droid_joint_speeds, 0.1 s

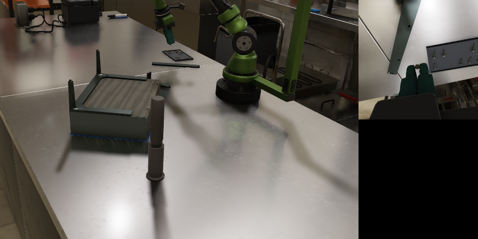R joints 42 37 -43 96 -14 71 -98, 54 -424 107, -34 2 -94, -9 -100 1, 6. Camera 977 1098 604, -49 -75 -44, -85 52 5

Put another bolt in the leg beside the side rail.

[-0.41, -0.74, -0.03, 0.58, 0.22, -0.23, 0.40, 1.00]
